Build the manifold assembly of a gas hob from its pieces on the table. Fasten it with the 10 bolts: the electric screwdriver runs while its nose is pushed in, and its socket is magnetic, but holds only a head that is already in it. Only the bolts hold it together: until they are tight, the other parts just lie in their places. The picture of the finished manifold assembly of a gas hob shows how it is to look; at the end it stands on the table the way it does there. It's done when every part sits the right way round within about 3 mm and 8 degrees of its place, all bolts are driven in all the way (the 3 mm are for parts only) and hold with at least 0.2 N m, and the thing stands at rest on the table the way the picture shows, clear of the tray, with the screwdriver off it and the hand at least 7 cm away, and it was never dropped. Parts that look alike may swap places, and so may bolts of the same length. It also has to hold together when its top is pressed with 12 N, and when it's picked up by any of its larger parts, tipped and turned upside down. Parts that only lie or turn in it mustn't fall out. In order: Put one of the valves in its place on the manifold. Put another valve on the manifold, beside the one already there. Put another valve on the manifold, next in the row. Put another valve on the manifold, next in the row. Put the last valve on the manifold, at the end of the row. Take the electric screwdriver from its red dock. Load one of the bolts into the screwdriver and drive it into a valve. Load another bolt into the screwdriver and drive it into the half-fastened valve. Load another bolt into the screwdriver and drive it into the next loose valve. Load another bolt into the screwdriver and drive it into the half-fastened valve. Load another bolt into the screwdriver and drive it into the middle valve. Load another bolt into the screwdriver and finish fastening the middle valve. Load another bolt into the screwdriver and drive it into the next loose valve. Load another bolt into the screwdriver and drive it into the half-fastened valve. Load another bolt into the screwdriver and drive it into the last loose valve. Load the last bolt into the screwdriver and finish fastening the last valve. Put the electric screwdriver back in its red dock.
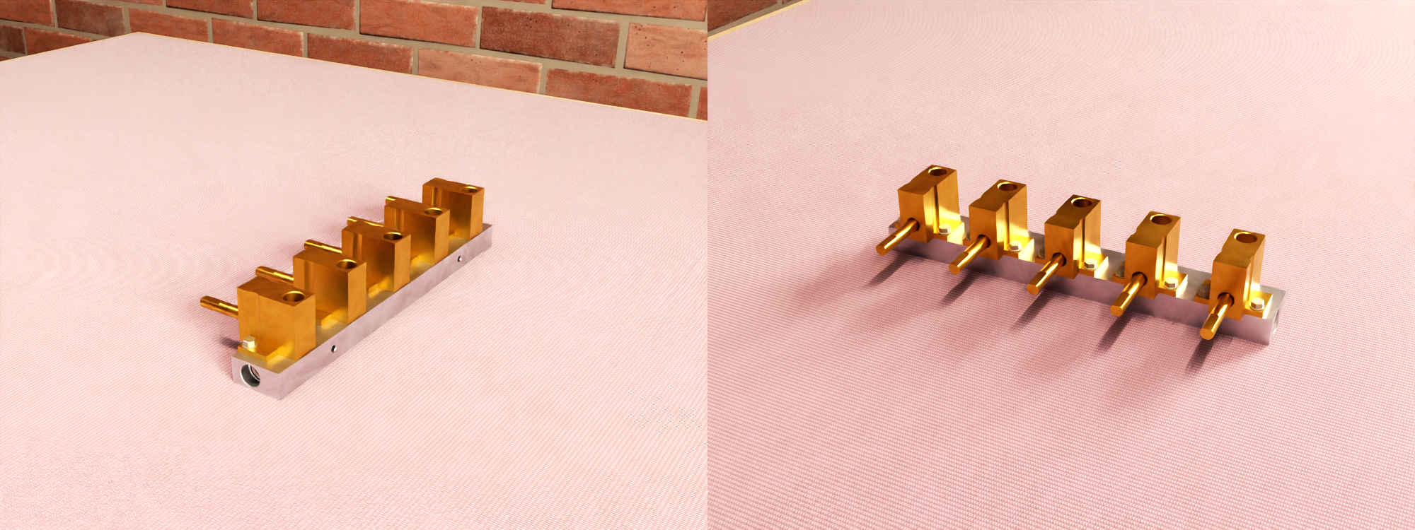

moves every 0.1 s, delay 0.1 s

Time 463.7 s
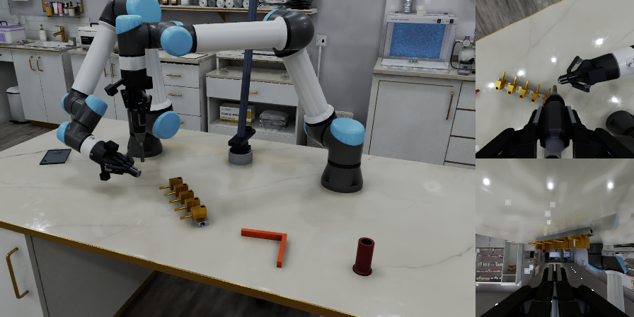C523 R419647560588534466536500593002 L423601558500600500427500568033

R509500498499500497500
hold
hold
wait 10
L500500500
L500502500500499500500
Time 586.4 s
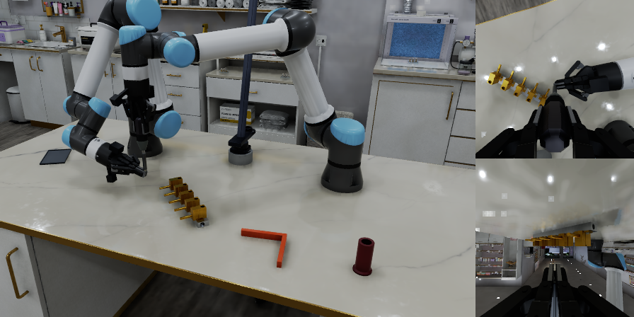C523 R422647561589531466536500593003 L425608559500600500419500559033

L501500500
L501500501
L500499502
L499499501
L498499501
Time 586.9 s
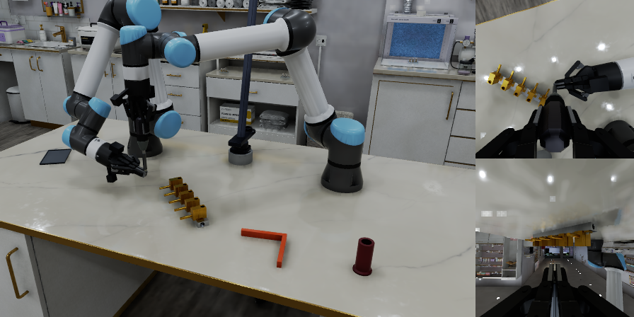C523 R422647561589531466536500593003 L425608559500600500419500558033

L498499500
L498499499500502500500
L500499499500508501500
L501500500500514501500
L501500500500516501500
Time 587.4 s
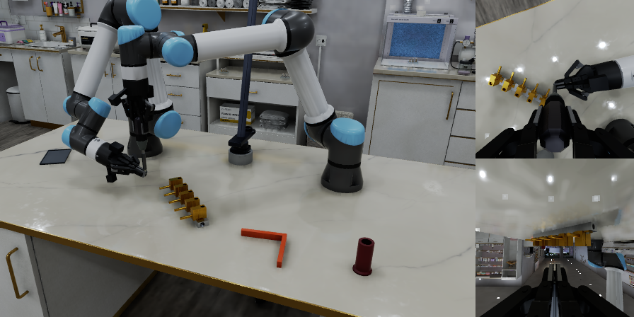C523 R422647561589531466536500593003 L424608559500600500424500565033

L500500500500513500500
L500500500500503500500
L500500500500493500500
L500500500500489500500
L500498500500488500500
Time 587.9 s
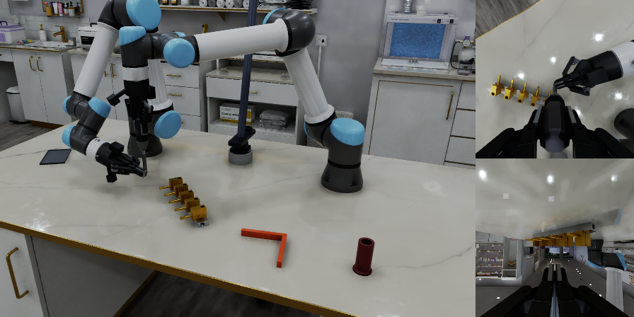C523 R422647561589531466536500593003 L424609559500600500429500570033

L500499500500489500500
L500499500500491500500
L500499500500498500500
L500499500500503500500
hold
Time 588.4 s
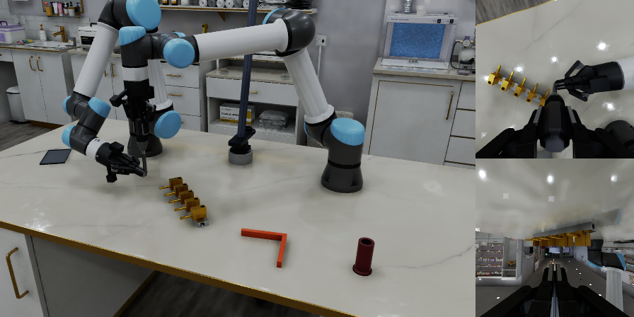C523 R422647561589531466536500593002 L424609559500600500421500561033

hold
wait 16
R500500500500500500511
hold
hold
hold
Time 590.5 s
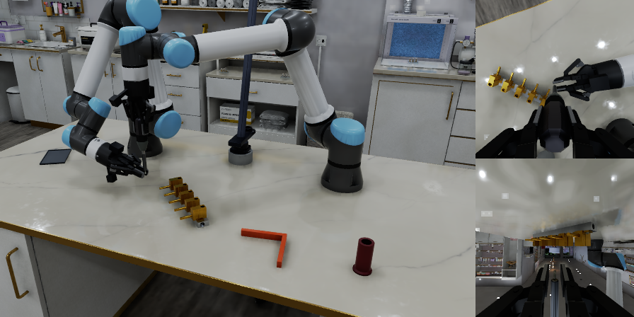C523 R422647561589531466536500593017 L424609559500600500421500562033

R498500501
R494498502
R491497503500499501500
R489496505499498502500 L501497500
R488496507498496503503 L501495500
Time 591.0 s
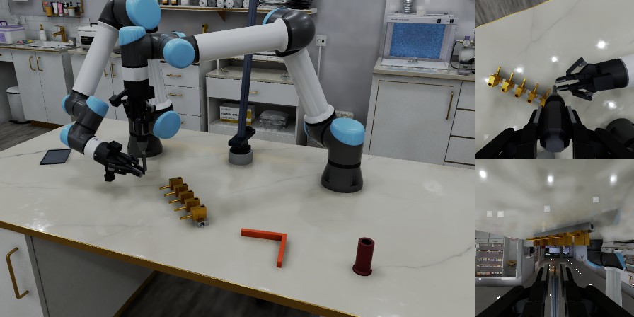C523 R419646562589532466535501594017 L424609559500600500421500562033

R490496508497493506500 L501493499
R493497507496490508503 L503493495500501500500
R497499506495488510500 L507493490500503500500
R499500505494487511504 L511495484500504500500
R499500504494487511500 L515498477500505500500
